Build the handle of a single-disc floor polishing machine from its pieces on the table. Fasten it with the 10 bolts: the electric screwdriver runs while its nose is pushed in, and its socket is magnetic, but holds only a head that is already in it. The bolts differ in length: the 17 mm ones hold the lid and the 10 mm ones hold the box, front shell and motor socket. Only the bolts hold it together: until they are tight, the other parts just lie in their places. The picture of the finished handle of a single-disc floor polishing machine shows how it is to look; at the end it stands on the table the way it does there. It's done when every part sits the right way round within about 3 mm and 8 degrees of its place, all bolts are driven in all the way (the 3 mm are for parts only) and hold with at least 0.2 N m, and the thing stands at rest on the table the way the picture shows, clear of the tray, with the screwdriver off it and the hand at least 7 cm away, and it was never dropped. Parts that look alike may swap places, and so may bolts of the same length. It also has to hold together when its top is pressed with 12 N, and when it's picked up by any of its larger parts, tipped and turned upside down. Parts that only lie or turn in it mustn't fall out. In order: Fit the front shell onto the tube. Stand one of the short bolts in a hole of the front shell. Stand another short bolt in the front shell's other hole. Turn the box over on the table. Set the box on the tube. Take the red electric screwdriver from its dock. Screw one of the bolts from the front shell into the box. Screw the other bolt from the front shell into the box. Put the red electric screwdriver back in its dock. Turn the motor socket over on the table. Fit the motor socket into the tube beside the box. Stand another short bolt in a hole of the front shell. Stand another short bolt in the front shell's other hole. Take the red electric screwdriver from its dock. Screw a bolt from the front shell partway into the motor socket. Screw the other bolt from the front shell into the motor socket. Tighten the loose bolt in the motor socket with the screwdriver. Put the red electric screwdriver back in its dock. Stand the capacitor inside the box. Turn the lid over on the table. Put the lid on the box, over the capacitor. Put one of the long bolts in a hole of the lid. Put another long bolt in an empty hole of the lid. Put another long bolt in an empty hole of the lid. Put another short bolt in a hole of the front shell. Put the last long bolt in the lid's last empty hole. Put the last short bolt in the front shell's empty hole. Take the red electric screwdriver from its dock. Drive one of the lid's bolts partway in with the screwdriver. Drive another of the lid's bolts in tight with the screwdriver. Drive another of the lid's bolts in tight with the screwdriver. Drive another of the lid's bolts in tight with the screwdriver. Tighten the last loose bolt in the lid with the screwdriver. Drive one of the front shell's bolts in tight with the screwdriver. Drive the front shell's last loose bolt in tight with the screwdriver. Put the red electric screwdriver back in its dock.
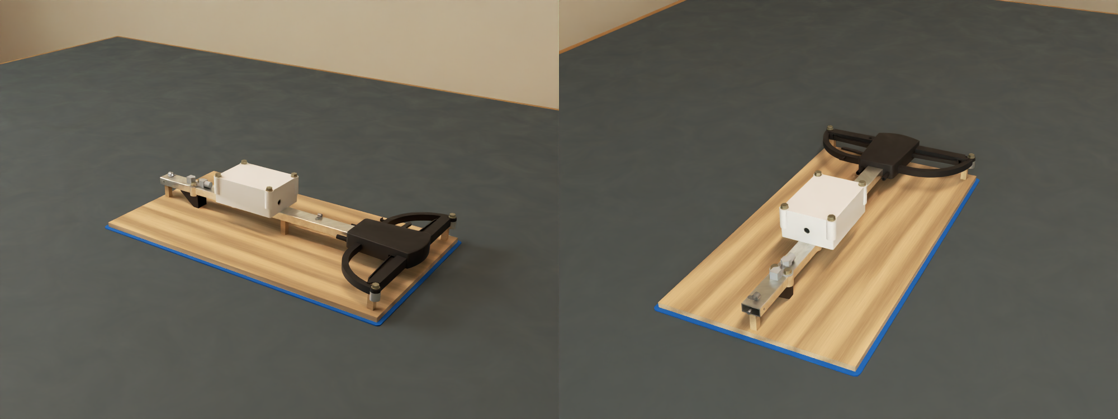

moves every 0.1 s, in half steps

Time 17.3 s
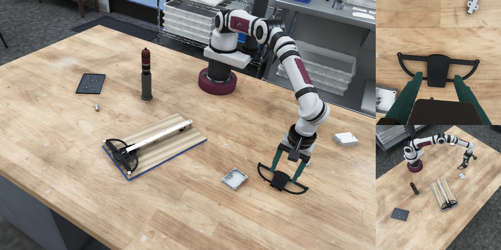C541 R586669383497600501581503442056

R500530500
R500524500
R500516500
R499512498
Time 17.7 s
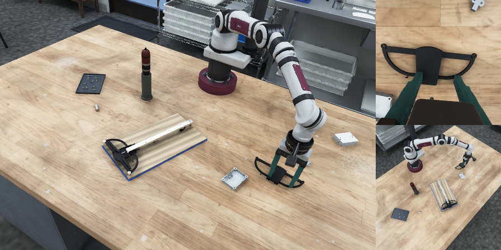C541 R586673383497600501581502442056

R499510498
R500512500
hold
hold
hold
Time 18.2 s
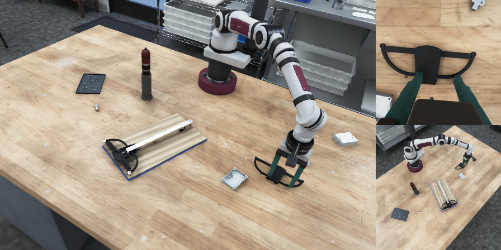C541 R586673383497600501581503441056

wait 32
R500510500
R499506498
R499500498
R500494500497500499500
R500484500
R500478500
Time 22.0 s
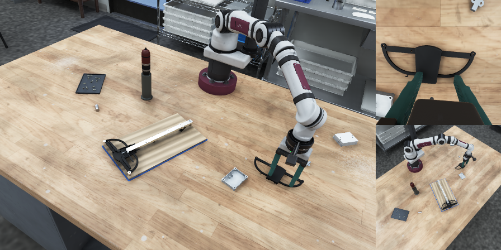C541 R586672383497600500581502441056

R499480503
R497488505
R497496511
R495500518
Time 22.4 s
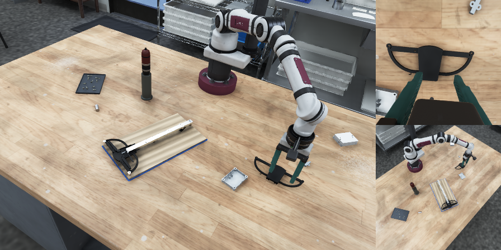C541 R586669384497600500581502441056

R495502523
R495500523
R496498520
R496498514
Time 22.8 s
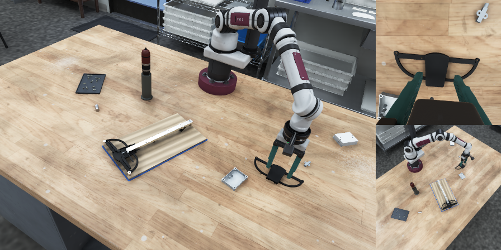C541 R585669388497600499581502441056

R497500509
hold
hold
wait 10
R502502499
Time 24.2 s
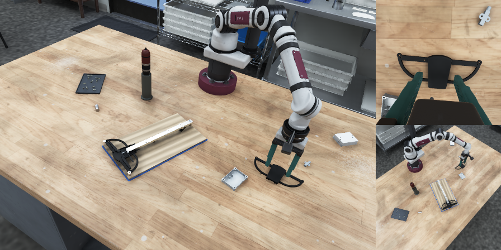C541 R584669389497600500581502441056

hold
R501504502
R499506503
R500508500
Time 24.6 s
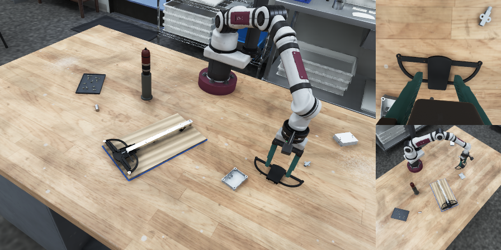C541 R584670390497600500581502441056

R500510500
R500512500
R500516500
R500514500
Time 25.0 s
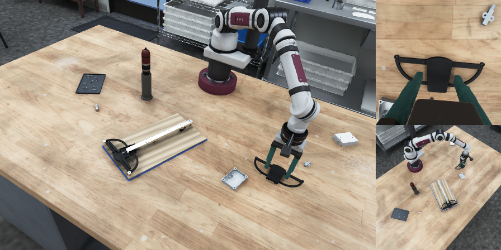C541 R584673390497600500581502441056

R500512500
R500508500
R502504499
R500502500
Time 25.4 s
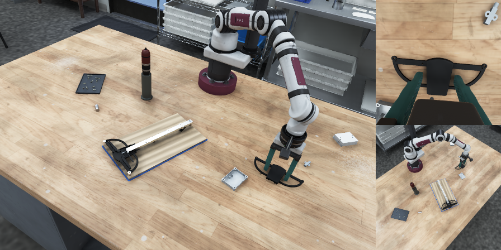C541 R585674390497600500581502441056

R500502500
hold
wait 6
R500500500500500500460
R500500500500500500460
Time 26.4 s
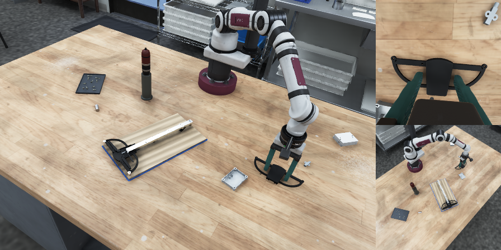C541 R585675390497600500581502441056

R500500500500500500460
R500500500500500500460
R500500500500500500490
R500500500500500500490
R500500500500500500490
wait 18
R500492500
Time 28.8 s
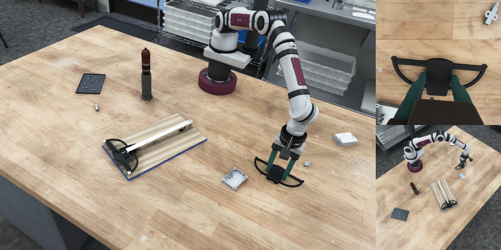C541 R585675390497600500581502441042

R500480500
R490464501500508500500
R475448502502520499500
R449448506502542499500
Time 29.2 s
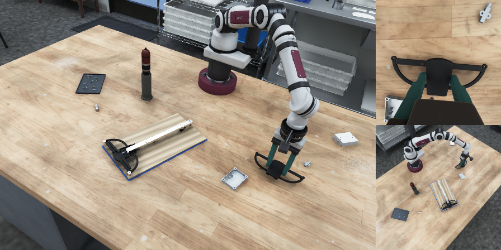C541 R582667390498600500577502436042

R419456509502566499500
R399466511503582501500
R390474512503590501500
R388478511501590502500
